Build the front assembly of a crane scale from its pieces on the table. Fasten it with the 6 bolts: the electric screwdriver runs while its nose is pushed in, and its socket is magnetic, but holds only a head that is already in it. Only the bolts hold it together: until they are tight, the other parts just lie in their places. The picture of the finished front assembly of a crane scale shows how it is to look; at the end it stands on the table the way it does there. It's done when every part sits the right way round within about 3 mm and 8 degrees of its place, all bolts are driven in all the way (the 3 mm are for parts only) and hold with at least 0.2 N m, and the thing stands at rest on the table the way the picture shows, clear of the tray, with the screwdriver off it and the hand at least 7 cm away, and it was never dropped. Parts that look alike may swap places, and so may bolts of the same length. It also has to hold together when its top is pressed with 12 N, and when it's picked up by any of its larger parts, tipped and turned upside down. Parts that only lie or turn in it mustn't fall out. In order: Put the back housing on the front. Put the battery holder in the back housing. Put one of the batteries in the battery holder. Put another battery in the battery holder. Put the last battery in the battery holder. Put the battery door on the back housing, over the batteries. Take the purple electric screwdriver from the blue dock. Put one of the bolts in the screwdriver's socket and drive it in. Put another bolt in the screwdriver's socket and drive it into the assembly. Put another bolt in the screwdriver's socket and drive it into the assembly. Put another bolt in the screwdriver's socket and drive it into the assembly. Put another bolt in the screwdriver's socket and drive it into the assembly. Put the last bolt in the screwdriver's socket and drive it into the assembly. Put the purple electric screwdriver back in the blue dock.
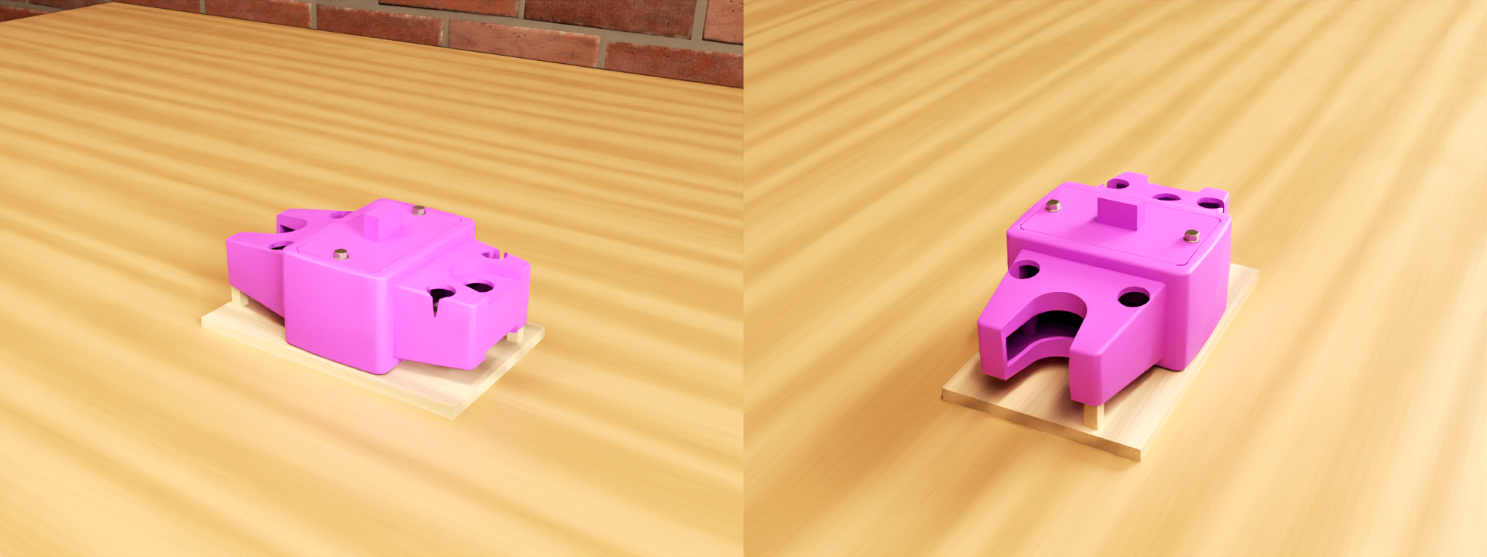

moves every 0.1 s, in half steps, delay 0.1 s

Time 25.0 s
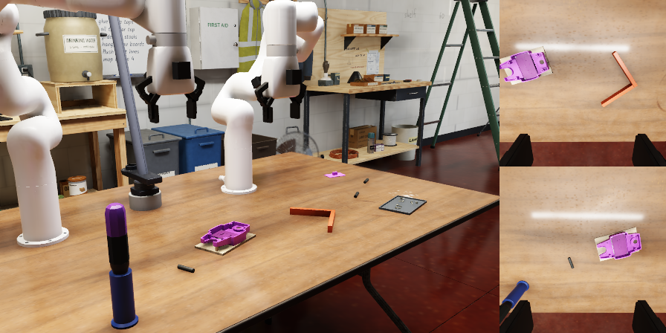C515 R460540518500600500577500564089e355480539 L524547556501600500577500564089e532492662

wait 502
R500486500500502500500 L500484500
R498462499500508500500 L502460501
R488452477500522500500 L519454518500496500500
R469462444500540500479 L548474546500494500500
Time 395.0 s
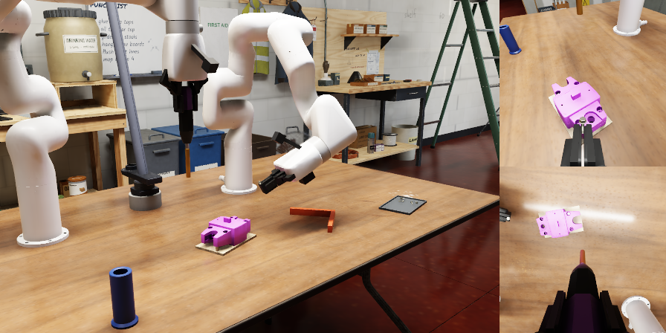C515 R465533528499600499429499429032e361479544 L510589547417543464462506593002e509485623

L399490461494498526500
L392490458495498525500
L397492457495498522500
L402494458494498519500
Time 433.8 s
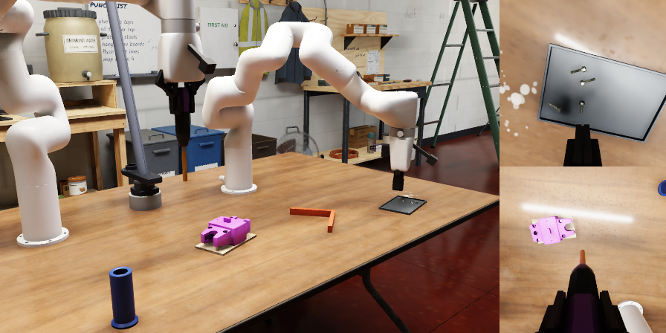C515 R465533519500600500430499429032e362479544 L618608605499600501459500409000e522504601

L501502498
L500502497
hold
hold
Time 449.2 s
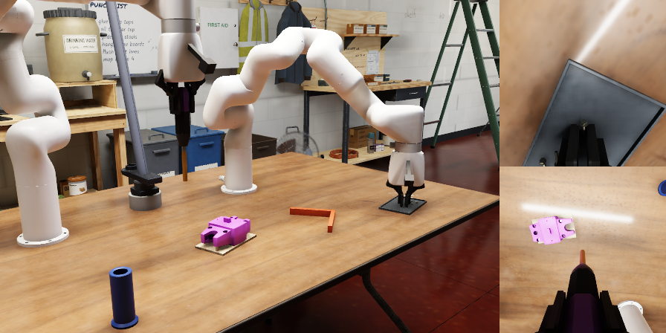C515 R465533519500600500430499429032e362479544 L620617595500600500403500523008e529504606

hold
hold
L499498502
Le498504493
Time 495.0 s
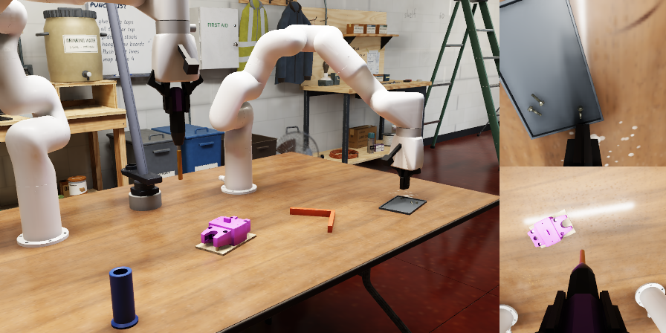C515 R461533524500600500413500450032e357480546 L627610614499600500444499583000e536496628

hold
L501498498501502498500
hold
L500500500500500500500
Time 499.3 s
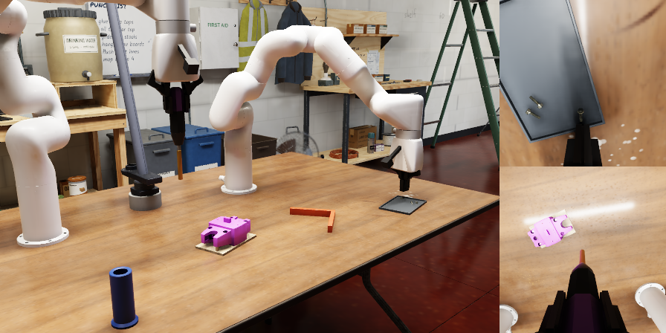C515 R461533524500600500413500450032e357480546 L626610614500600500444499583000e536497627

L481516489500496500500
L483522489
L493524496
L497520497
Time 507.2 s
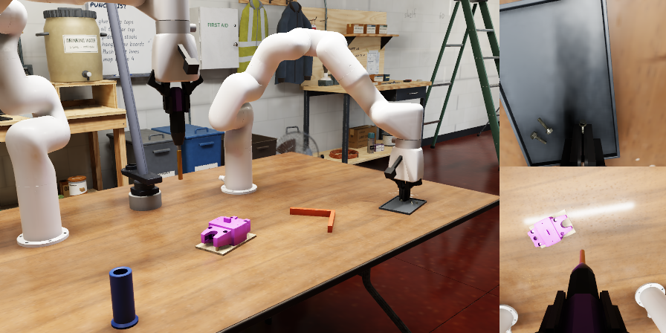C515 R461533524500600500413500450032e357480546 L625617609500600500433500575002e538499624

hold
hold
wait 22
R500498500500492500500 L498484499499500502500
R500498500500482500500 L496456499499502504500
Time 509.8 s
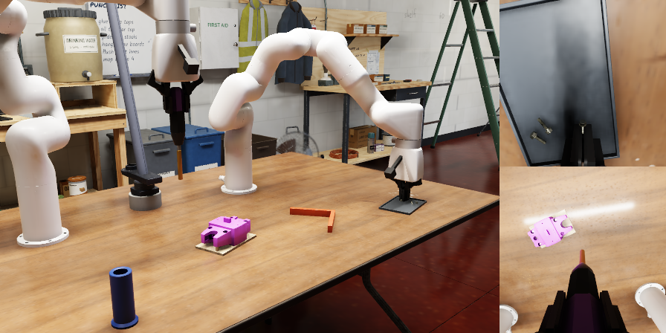C515 R461533524500600500414500450032e357480546 L625617609500600500433500575002e538499624

R500498500500476500500 L479430488496502507500
R501498498500476500500 L454420474494504513500
R501496498500476500500 L426436458492504519500
R500498500500476500500 L409452449490504521500
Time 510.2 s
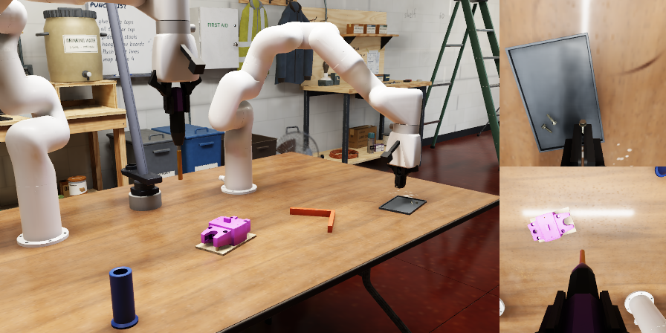C515 R461533523500600500423500436032e357480545 L618604605493600497435498576002e532494628

R500498500500474500500 L398468444491506523500
R500498500500474500500 L393480441489506525500
R500496500500476500500 L395486442488506524500
R502498501500476500500 L390488444486506525500
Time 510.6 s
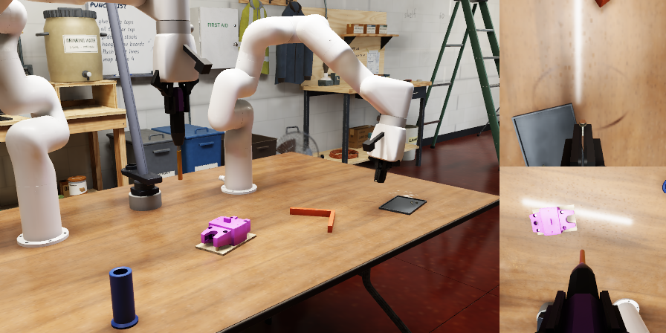C515 R461533523499600500436499423032e358480545 L598597594478597491438493578002e523488631

R501498498500484500500 L392488445486506525500
L389492445485506527500
L392494445484506528500
L396492446484506528500
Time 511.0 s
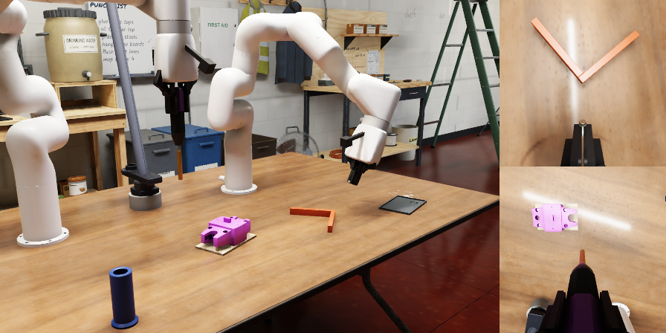C515 R461533523499600500443499418032e358480545 L575596583461591483443491582002e517485633

L398490447484506528500
L395488445484506528500
L395488445481504529500
L393488443481504529500
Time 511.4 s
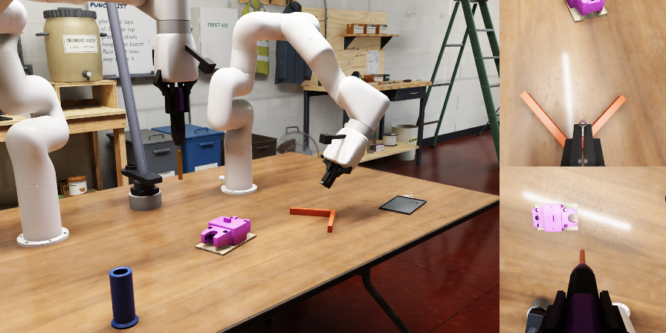C515 R461533523499600500443499418032e358480545 L554593572444579476448489585002e514484633

L393490443481504529500
L395488442482506527500
L398488444482504527500
L395488445482504527500
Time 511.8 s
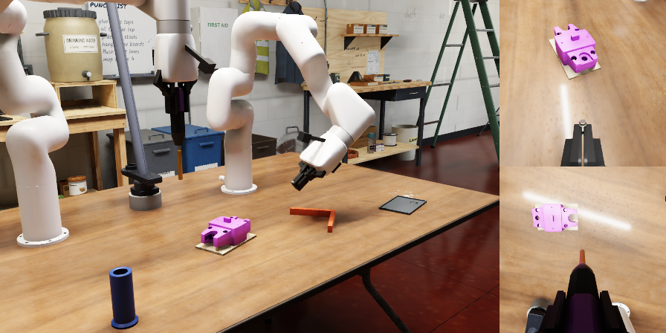C515 R461533523499600500443499418032e358480545 L533591560429563469453491588002e513484632

L393490443481502526500
L396490446482502524500
L393490446482502524500
L396490446483500523500
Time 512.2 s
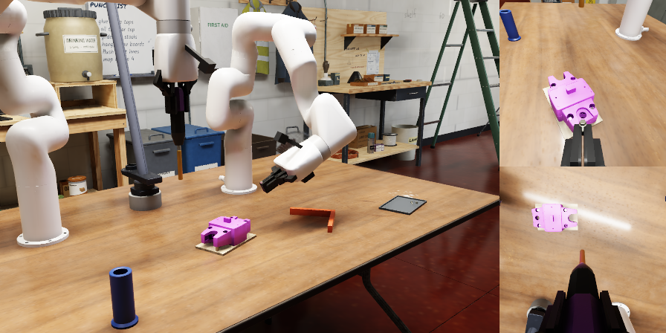C515 R461533523499600500443499418032e358480545 L511589549418545465457494590002e513485629

L396490446483500523500e496510468
L399490446485500521500
L399492446486500520500
L398492444487500518500
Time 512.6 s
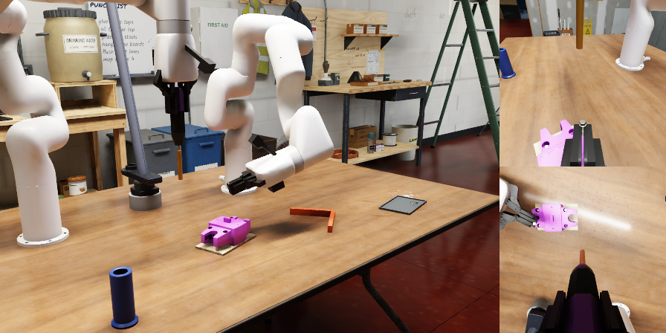C515 R461533523499600500443499418032e358480545 L489586538412528461459497591002e512486623

L396492446488500514500
L405494451491498511500
L424496459494498508500
L442500472
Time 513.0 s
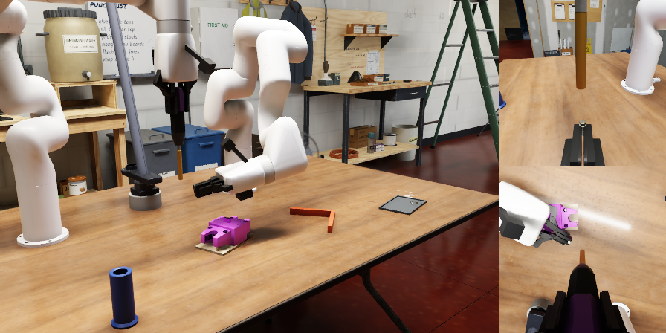C515 R461533523499600500443499418032e358480545 L469585528410516460460500592002e511489616

L470500485
hold
hold
L501500498
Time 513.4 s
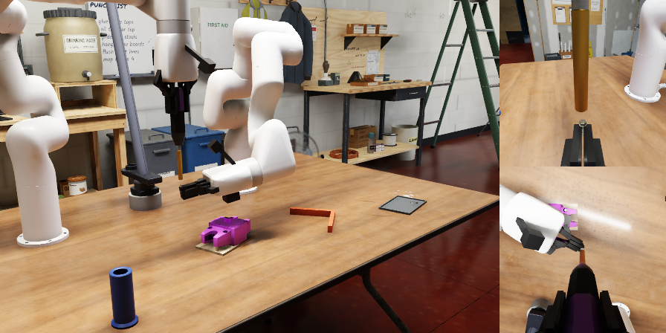C515 R461533523499600500443499418032e358480545 L463585525410515460459500591002e510490613

hold
hold
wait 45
R500500500500498500500
R500506500500494500500
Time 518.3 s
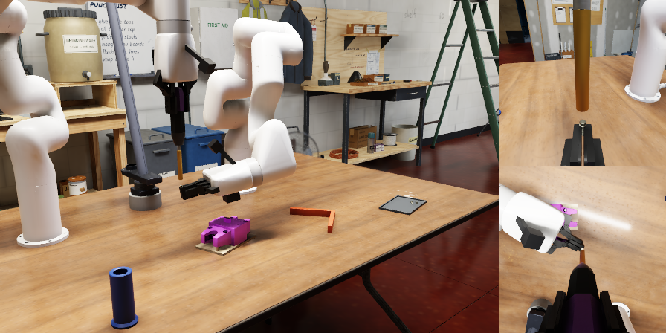C515 R461533523499600500443499418032e358480545 L464585525410515460459500591002e510490613

R500510500500492500500
R500512500500492500500
R502510501500494500500
R502508501
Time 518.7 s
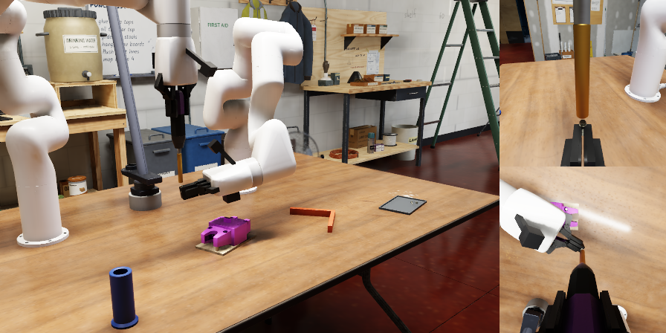C515 R461535523499600500447499415032e358480545 L464585525410515460459500591002e510490613

R500506500
R500504500
R500502500500496500500
R500498500500488500500
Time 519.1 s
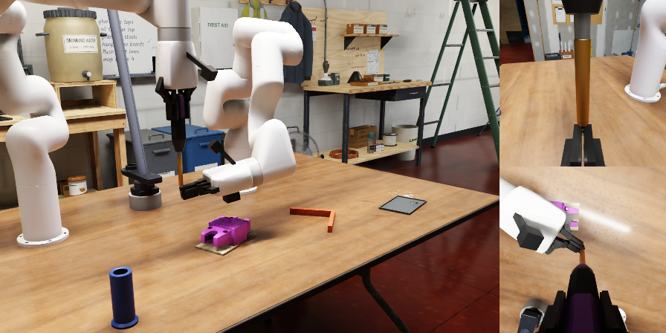C515 R461537523499600500448499415032e358480544 L464585525410515460459500591002e510490613

R500498500500494500500
R500498500500514500500
R500498500500520500500
R500498500500506500500
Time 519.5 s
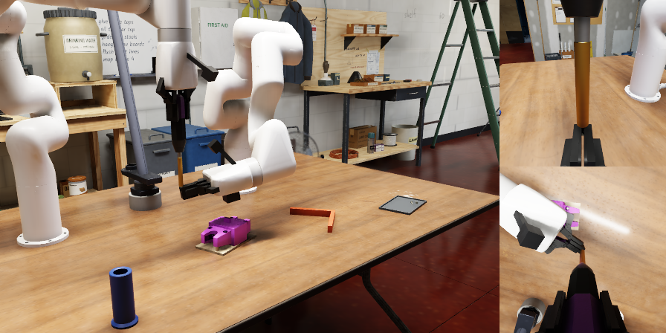C515 R461537523499600500448499414032e358480545 L464585525410515460459500591002e510490613

R500498500500492500500
hold
R500498500
hold
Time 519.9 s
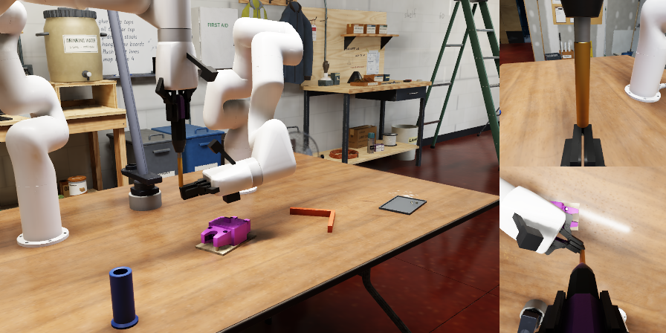C515 R461537523499600500448499415032e358480545 L464585525410515460459500591002e510490613

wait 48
L500498500500500500514
L500500500500500500503
hold
L513498506
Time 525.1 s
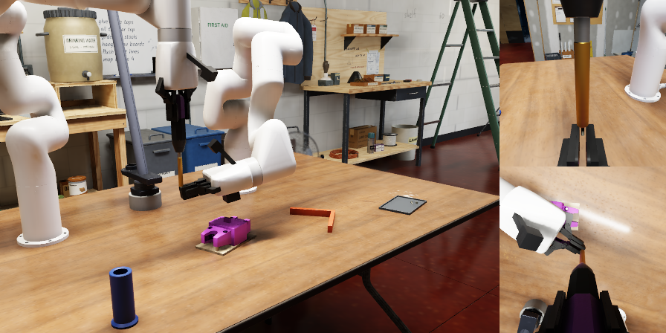C515 R461537523499600500448499415032e358480545 L464585525410515460459500591009e510490613

L532494514
L560500525502506491500
L581510535507514480500
R510508503 L596522535509520471500
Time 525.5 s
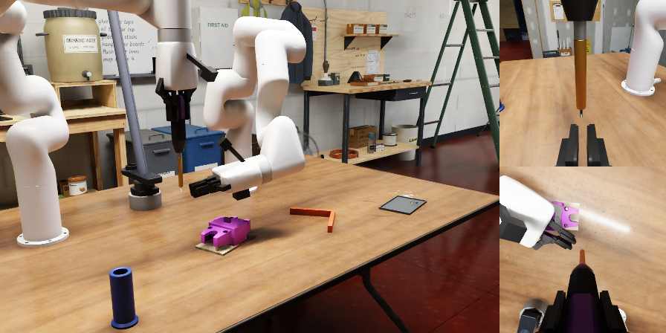C515 R461538523499600500448499415032e358480545 L472585529409519462462501592008e511489615

R526522506 L599536532511526465500
R544546513 L587554527512530468500
R557562517 L568562519511526472500
R558574518 L541564514507520482500
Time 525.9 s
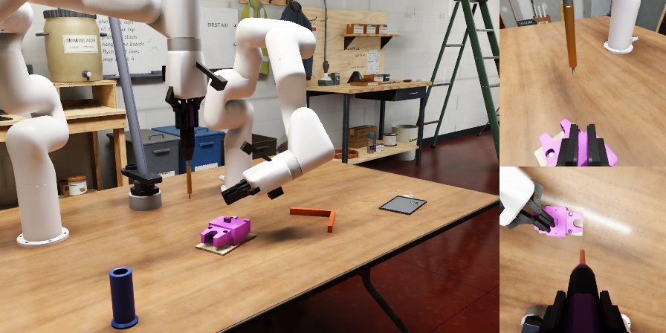C515 R468544525499600500448499415032e362479544 L490593534411541479478501598008e514490616

R553582518 L520554504503510490500
R537574513 L502540504
R516558506 L499524502
R504534501 L500514503
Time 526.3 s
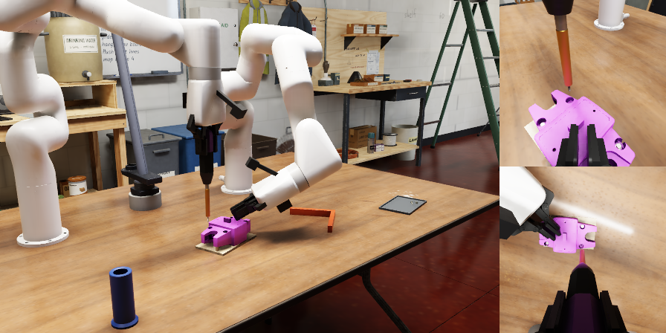C515 R477560528498600500448499415032e373480542 L494602536413547486484500599008e518495610

R500512500 L499514507
L499516507
hold
hold
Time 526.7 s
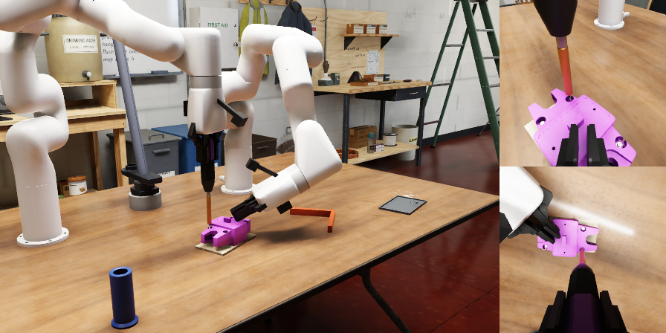C515 R477563528499600500448499415032e374480542 L494603536413546486484501599008e518495610

hold
hold
hold
hold
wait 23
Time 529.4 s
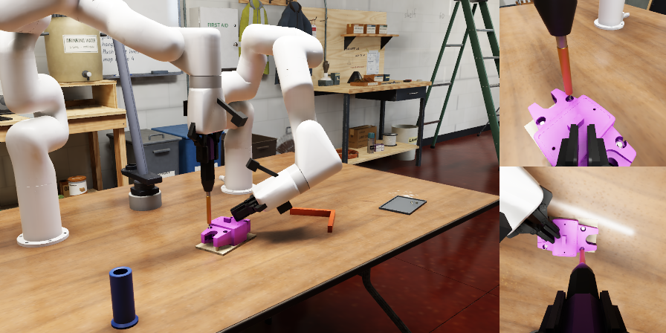C515 R477563528499600500448499415032e374480542 L494603536412546486484501599008e518495610

hold
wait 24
R500500500
R501502498
R500504500
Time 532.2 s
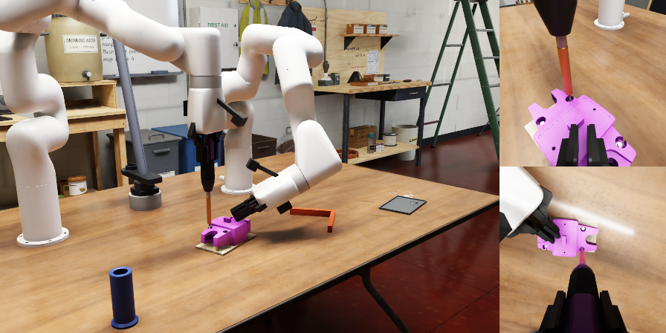C515 R477563528499600500448499415032e374480542 L494603536412546486484501599008e518495610

R500506500
R500504500
R500504500
R500504500
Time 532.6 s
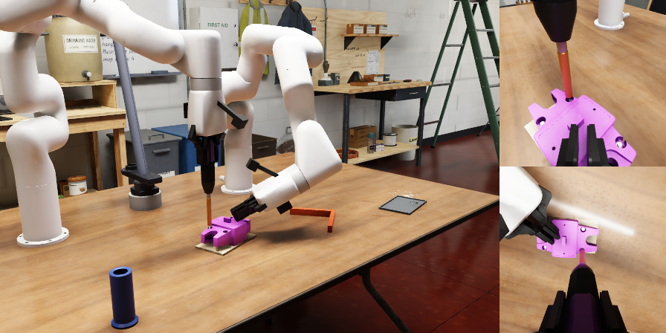C515 R477564528499600500448499415032e374480542 L494603536412546486484501599008e518495610

hold
R499504502
hold
hold
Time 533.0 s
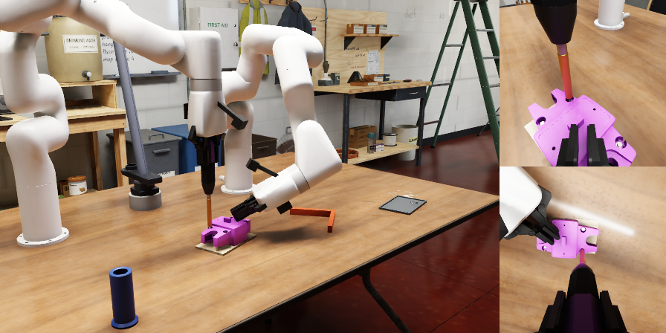C515 R477565528499600499448499415032e374480542 L494603536412546486484501599008e518495610

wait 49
R500500500
hold
R502500501
hold
R502498501
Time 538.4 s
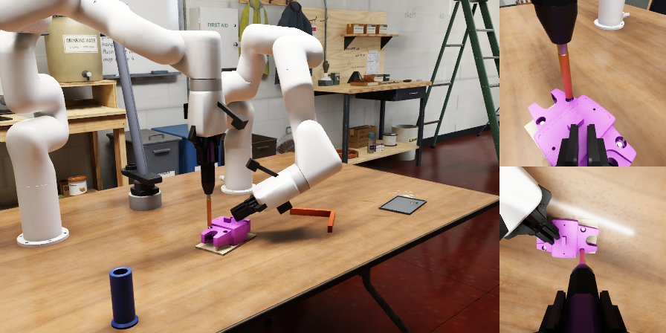C515 R477565528499600499448499415032e374480542 L494603536412546486484501599008e518495610

hold
R503498500
R501500498
R498504499
hold
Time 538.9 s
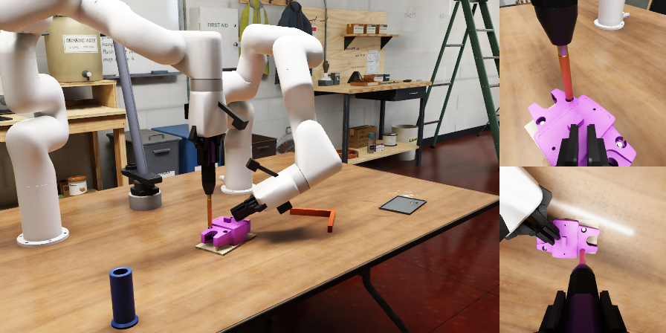C515 R477565528499600499448499415032e375480542 L494603536412546486484501599008e518495610

R498500499
hold
hold
hold
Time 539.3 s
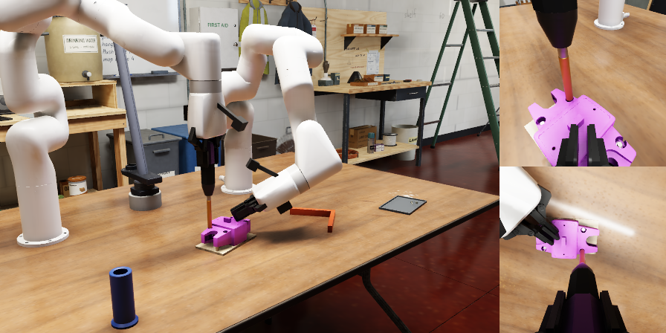C515 R477566528499600500448499415032e374480542 L494603536412546486484501599008e518495610

hold
hold
hold
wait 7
R502500501
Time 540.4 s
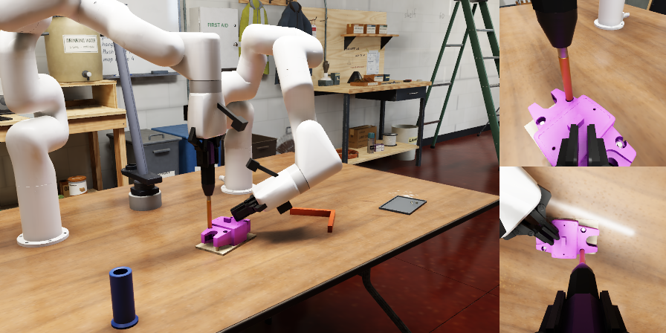C515 R477566528499600500448499415032e374480542 L494603536412546486484501599008e518495610

R504504501
R503506503
R502504501
R497508500
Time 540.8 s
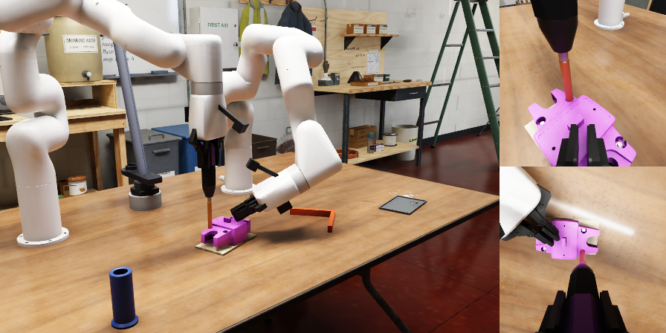C515 R478567528499600499448499415032e375480542 L494603536412546486484501599008e518495610

R493514499
R492516501
R493514499
hold
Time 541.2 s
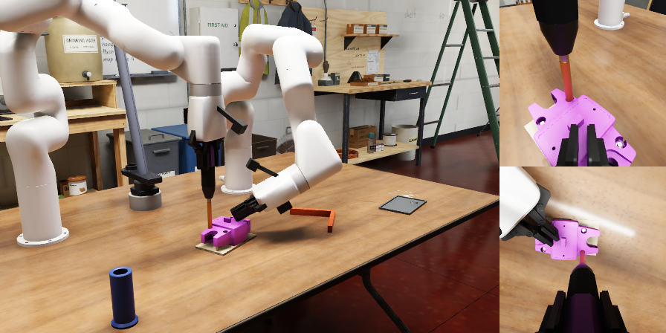C515 R477567528500600499448499415032e374480542 L494603536412546486484501599008e518495610

hold
hold
hold
hold
